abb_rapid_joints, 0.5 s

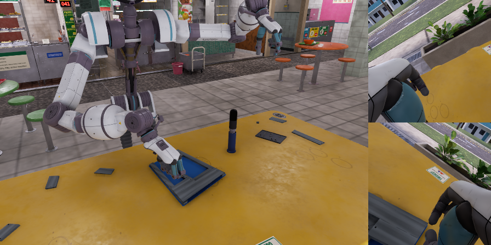R joints 56 30 -46 93 38 -64 25, 773 -75 862, -2 11 -99, 94 33 2, 3, tips 24 42 133, 27 75 136, 9 55 93. L joints 48 83 -9 116 73 -82 37, 594 511 1254, 2 -2 -100, -98 -18 -1, 53, tips 22 -4 154, 22 -101 151, 8 -54 93. Torso joints 521. Base. Camera 1529 -368 1458, -83 38 -42, 43 90 -3
T_ROB_R: MoveAbsJ [56.1,30.1,-46.3,93.2,37.9,-63.9,25.5], vmax, fine, tool0;
T_ROB_R: g_MoveTo 2.5;
T_ROB_R: Set_thumb [23.7,41.8,133.2];
T_ROB_R: Set_index [26.5,74.8,135.7];
T_ROB_R: Set_middle [8.7,54.6,93.1];
T_ROB_L: MoveAbsJ [48.3,83.3,-8.6,116.3,73.0,-81.9,37.1], vmax, fine, tool0;
T_ROB_L: g_MoveTo 52.7;
T_ROB_L: Set_thumb [21.7,-4.4,153.6];
T_ROB_L: Set_index [21.8,-100.8,151.1];
T_ROB_L: Set_middle [8.5,-54.2,92.8];
Set_torso [521.0];
Set_base [0.0,0.0,0.0];

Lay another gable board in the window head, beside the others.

T_ROB_R: MoveAbsJ [54.3,37.2,-44.9,101.4,40.2,-66.3,26.1], vmax, fine, tool0;
T_ROB_R: g_MoveTo 2.2;
T_ROB_R: Set_thumb [23.6,42.0,133.0];
T_ROB_R: Set_index [26.3,74.6,135.6];
T_ROB_R: Set_middle [8.7,54.7,93.1];
T_ROB_L: MoveAbsJ [45.5,101.2,-23.3,119.1,74.0,-61.4,53.1], vmax, fine, tool0;
T_ROB_L: g_MoveTo 29.5;
T_ROB_L: Set_thumb [24.0,-24.1,133.5];
T_ROB_L: Set_index [24.7,-91.2,135.3];
T_ROB_L: Set_middle [8.1,-54.8,93.0];
Set_base [0.0,-0.1,0.0];
